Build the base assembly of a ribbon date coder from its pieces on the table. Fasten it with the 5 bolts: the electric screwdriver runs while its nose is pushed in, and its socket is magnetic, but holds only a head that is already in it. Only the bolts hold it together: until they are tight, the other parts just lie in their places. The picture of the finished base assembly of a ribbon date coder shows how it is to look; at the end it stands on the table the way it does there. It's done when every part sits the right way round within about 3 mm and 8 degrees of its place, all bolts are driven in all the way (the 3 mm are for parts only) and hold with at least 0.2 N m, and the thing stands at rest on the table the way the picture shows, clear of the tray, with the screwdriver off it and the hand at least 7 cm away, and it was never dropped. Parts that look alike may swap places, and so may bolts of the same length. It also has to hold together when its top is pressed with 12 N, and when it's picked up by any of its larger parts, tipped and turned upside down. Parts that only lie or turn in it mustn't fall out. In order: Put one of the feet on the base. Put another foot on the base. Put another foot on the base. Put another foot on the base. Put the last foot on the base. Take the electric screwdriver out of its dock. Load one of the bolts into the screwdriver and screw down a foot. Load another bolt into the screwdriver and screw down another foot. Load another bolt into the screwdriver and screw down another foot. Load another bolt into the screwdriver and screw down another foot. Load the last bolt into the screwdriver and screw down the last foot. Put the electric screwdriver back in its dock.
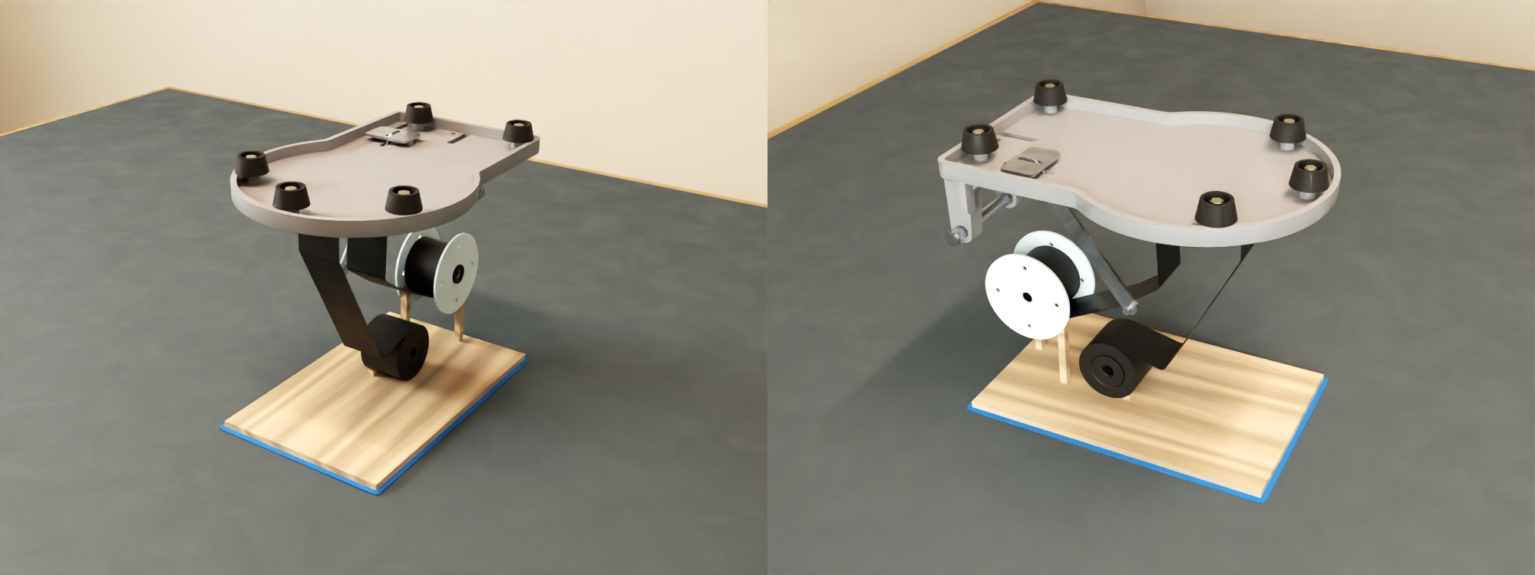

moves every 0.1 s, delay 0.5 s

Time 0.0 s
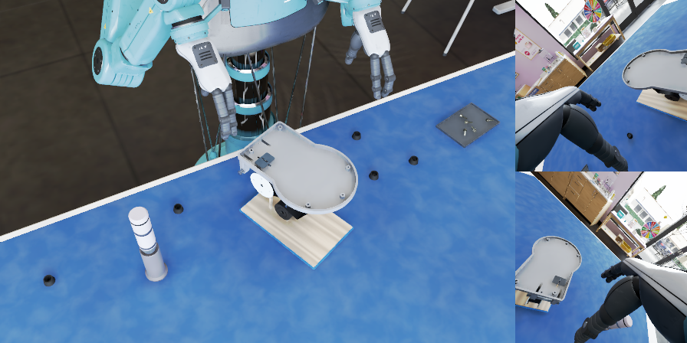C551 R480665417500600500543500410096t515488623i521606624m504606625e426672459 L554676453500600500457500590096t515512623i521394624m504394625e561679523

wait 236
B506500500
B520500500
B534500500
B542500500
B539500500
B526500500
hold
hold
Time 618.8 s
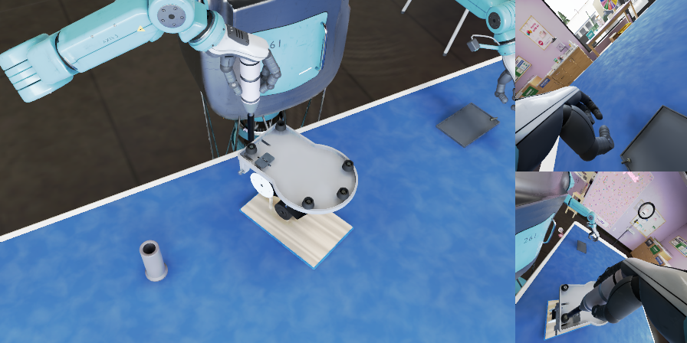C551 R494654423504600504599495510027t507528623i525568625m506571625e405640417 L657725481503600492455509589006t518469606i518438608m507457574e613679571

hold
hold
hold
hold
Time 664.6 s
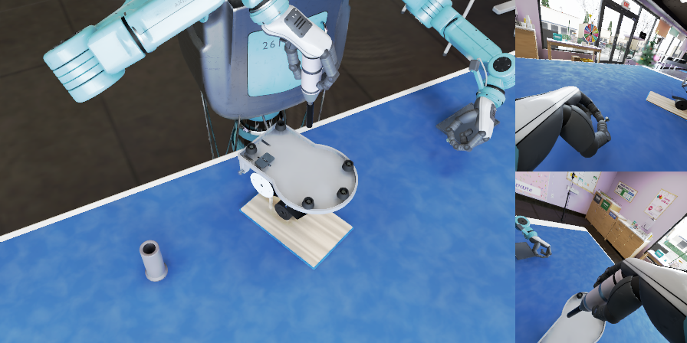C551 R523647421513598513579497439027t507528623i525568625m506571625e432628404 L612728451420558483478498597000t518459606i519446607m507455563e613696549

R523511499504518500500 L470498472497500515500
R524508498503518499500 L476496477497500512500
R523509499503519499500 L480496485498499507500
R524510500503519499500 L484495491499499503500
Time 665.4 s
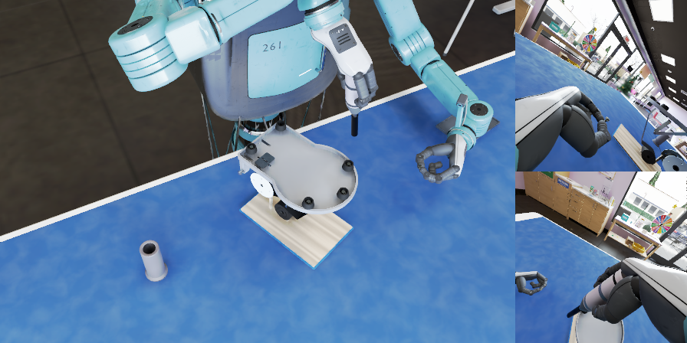C551 R542654419521597514539504408027t507528623i525568625m506571625e457621403 L588723427403515479478497598000t518459606i519446607m507455563e601710528

R524517500503519499500 L500500501
R523520500503518500500e531506512
R522522500503517500500
R519524500503515499500
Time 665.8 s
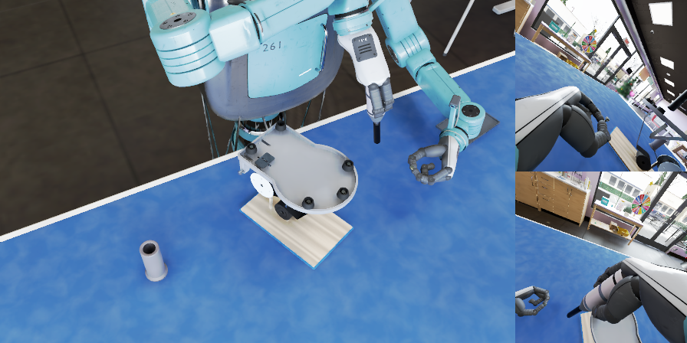C551 R553659419526596512513509401027t507528623i525568625m506571625e472620405 L582720425403512478478497597000t518459606i519446607m507455563e599712527

R514525500502510499500
R509522501501506499500
R505517502
R503510502
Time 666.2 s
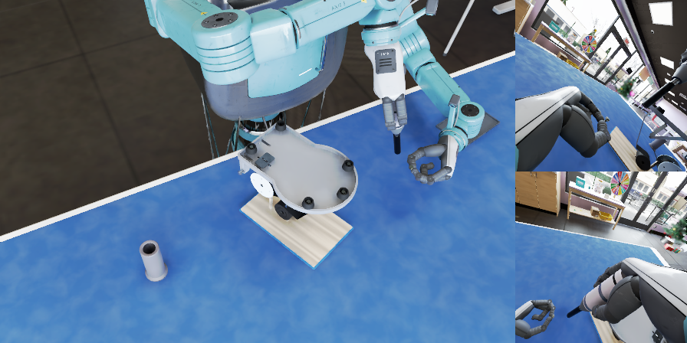C551 R564668418530595509482515403027t507528623i525568625m506571625e486623409 L582720425403512478478497597000t518459606i519446607m507455563e599712527

R501504501
hold
hold
R500499500
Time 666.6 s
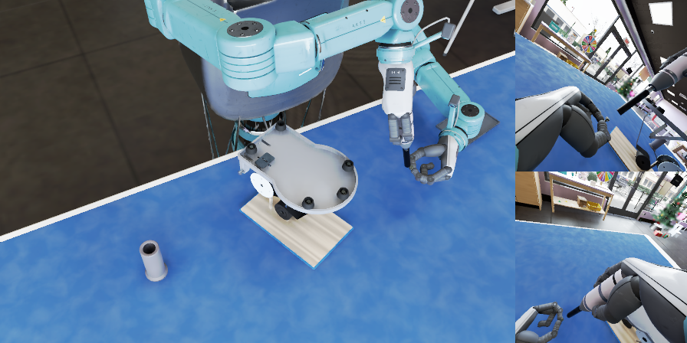C551 R569677418532595507470518406027t507528623i525568625m506571625e494629412 L582720425403512478478497597000t518459606i519446607m507455563e599712527

hold
hold
hold
hold
hold
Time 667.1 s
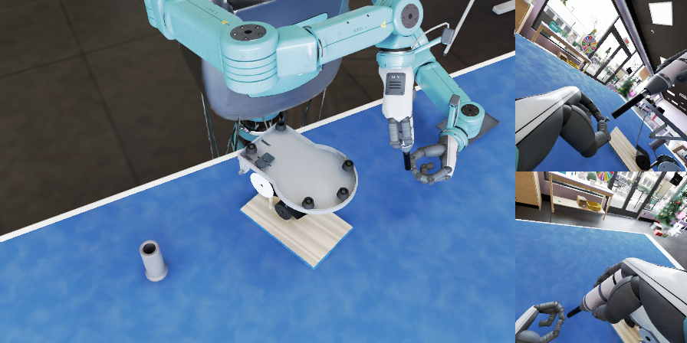C551 R570680418532594507469518406027t507528623i525568625m506571625e495631412 L582720425403512478478497597000t518459606i519446607m507455563e599711527

Rt505516496
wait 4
Rt504517496
hold
hold
hold
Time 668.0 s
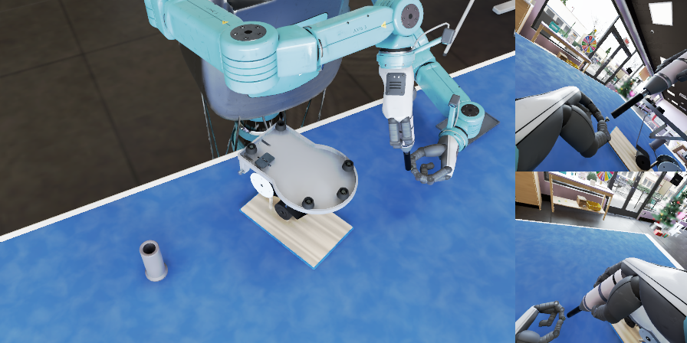C551 R570680418532594507470518406027t507528623i525568625m506571625e495631412 L582720425403512478478497597000t518459606i519446607m507455563e599711527

hold
hold
hold
Rt503516496
hold
hold
Ri499493499
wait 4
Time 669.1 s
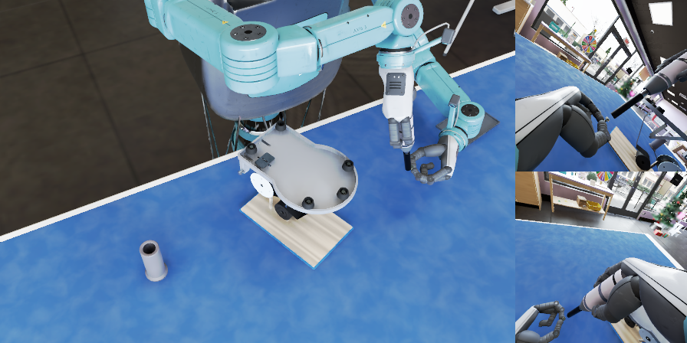C551 R570680418532594507470518406027t507528624i525568625m506571625e495631412 L582720425403512478478497597000t518459606i519446607m507455563e599711527

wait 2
L499500500
L497500498
L495499497
L495498497
L495497498
L497497498
L498498499
L499499498
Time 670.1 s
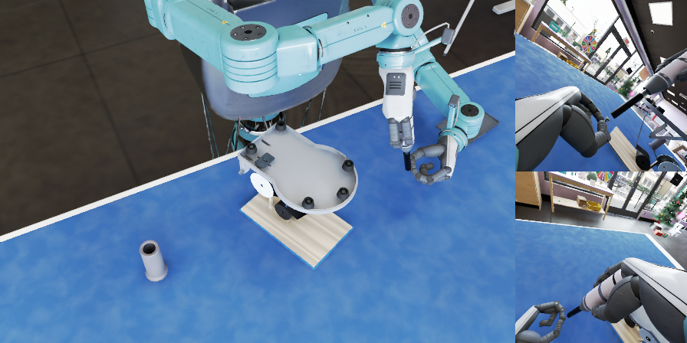C551 R570680418532594507470518406027t507528624i525568626m506571625e495631412 L581720424403512478478497597000t518459606i519446607m507455563e598712527

L498500497
L499500497
Rt504516496 L501499499
L502498502
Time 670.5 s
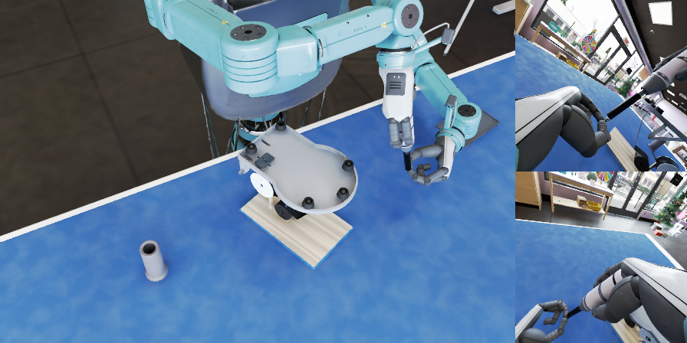C551 R570680418532594507470518406027t507528624i525568626m506571625e495631412 L580719423403512478478497597000t518459606i519446607m507455563e598712526

Ri498493498 L502498503
L500499503
L499500501
L498501499
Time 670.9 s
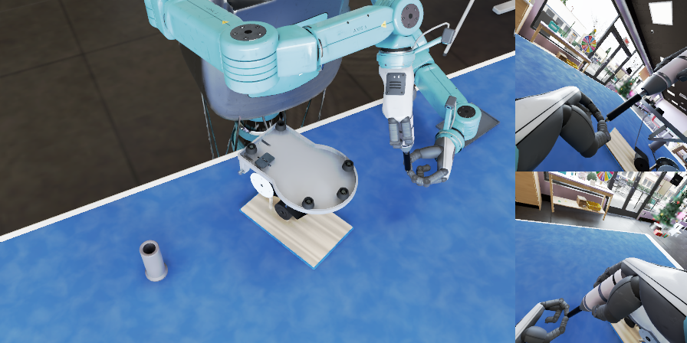C551 R570680418532594507469517406027t507528624i525568626m506571625e495631412 L579719422403512478478497597000t518459606i519446607m507455563e598712525

L498501497
hold
Rt505516496 L501499499
L502499501
